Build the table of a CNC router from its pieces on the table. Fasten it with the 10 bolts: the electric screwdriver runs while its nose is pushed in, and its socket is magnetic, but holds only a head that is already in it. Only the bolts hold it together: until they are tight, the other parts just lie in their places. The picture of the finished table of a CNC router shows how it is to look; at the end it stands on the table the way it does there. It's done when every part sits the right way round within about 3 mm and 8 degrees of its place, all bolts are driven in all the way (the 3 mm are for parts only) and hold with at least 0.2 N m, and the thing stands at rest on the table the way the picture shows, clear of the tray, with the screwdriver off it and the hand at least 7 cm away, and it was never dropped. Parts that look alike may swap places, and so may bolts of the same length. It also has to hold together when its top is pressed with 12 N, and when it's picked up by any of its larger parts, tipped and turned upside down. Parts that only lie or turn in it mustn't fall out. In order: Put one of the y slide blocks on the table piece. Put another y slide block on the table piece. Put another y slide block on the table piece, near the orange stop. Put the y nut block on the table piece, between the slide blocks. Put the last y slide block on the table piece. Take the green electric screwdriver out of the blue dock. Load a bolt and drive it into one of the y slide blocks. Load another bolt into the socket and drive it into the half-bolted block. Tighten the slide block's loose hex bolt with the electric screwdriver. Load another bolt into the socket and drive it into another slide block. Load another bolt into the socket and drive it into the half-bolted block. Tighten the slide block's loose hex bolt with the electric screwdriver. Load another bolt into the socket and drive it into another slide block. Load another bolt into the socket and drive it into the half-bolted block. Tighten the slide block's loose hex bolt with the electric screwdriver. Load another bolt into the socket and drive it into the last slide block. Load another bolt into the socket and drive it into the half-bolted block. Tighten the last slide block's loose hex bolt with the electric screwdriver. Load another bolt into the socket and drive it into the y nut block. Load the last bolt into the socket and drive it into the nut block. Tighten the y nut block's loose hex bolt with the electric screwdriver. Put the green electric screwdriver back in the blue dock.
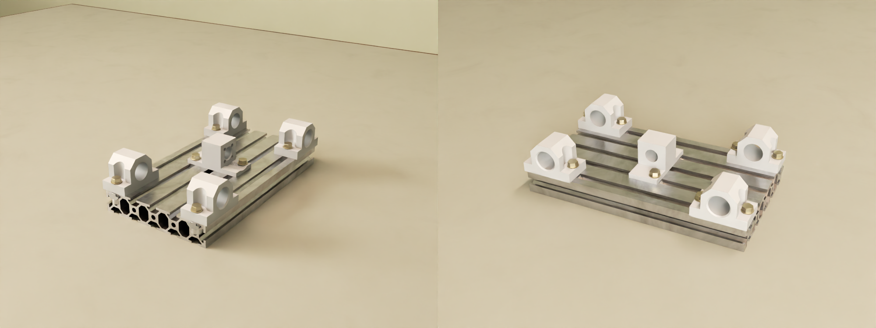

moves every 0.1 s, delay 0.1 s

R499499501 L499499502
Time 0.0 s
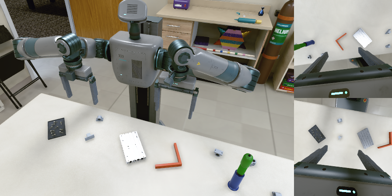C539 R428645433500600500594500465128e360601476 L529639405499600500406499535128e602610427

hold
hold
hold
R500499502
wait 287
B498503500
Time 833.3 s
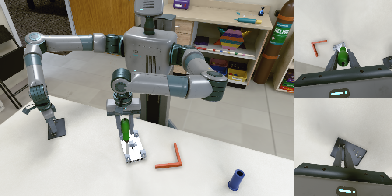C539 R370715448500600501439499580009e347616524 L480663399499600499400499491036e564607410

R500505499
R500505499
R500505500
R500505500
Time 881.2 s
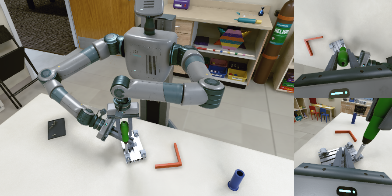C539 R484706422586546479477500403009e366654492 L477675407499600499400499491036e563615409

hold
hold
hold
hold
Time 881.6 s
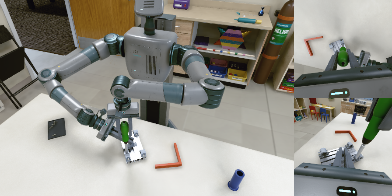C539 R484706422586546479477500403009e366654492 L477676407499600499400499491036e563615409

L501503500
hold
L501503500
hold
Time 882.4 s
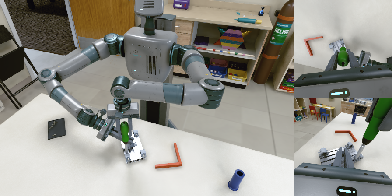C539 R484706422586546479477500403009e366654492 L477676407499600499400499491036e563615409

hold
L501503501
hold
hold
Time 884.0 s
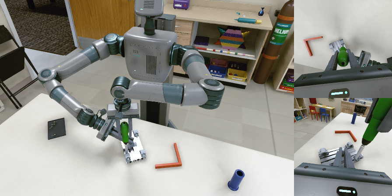C539 R484706422586546479477500403009e366654492 L477676407499600499400499491036e563615409

hold
hold
hold
hold
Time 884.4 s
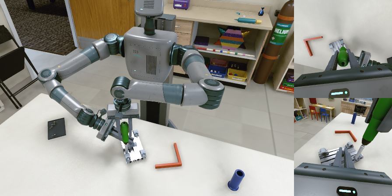C539 R484706422586546479477500403009e366654492 L477676407499600499400499491036e563615409

hold
hold
hold
hold
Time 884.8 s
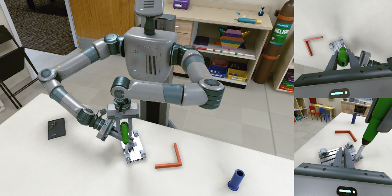C539 R484706422586546479477500403009e366654492 L477676407499600499400499491036e563615409

hold
hold
hold
hold
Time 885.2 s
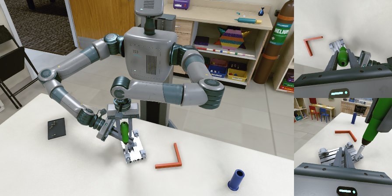C539 R484706422586546479477500403009e366654492 L477676407499600499400499491036e563615409

hold
hold
hold
hold
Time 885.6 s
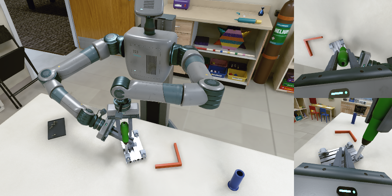C539 R484706422586546479477500403009e366654492 L477676407499600499400499491036e563615409

hold
hold
hold
hold
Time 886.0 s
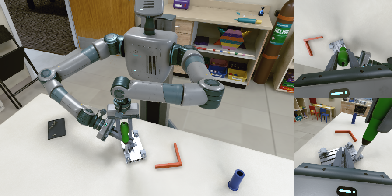C539 R484706422586546479477500403009e366654492 L477676407499600499400499491036e563615409

hold
hold
hold
hold
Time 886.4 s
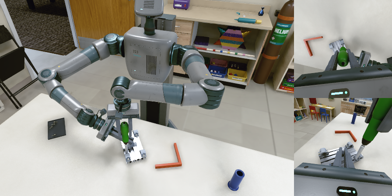C539 R484706422586546479477500403009e366654492 L477676407499600499400499491036e563615409

hold
hold
hold
hold
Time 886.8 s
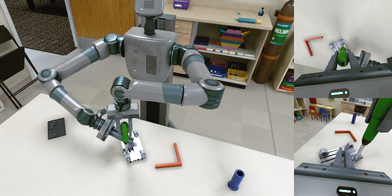C539 R484706422586546479477500403009e366654492 L477676407499600499400499491036e563615409

hold
hold
hold
hold
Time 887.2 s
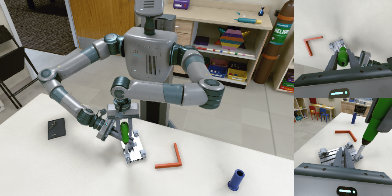C539 R484706422586546479477500403009e366654492 L477676407499600499400499491036e563615409

hold
hold
hold
hold
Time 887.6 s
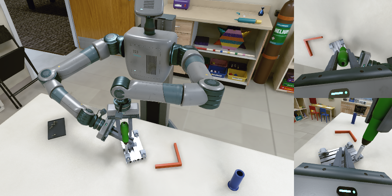C539 R484706422586546479477500403009e366654492 L477676407499600499400499491036e563615409

hold
L501500500
L501497500
L501491500
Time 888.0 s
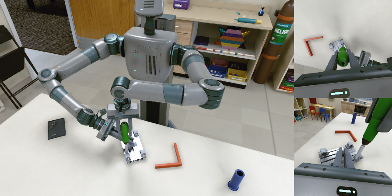C539 R484706422586546479477500403009e366654492 L477676407499600499400499491036e563615409

L501486500
L501481497
L503477494
R501503502 L505482486
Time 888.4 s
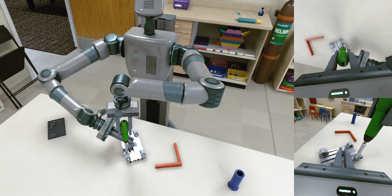C539 R484706422586546479477500403009e366654492 L477672406499600500400499491036e563613409

L507489478e503494501
L507498478
R500504501 L506506484
L504509492
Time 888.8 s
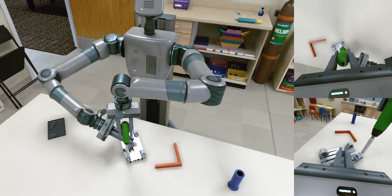C539 R485706422586546479477500403009e366654492 L479671400499600500400499491036e564612409

L503509497
L502507499
L501506501
L501505501
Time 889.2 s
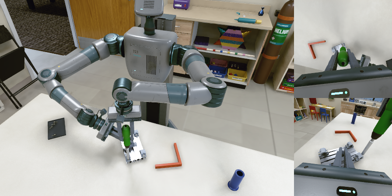C539 R484706422586546479477500403009e366654492 L480673399499600499400499491036e565614409

L501505501
L501504501
L501504501
L501505501
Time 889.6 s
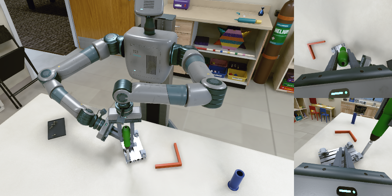C539 R484706422586546479477500403009e366654492 L480675399499600499400499491036e565615409

L500503501
L500504501
L500504500
hold
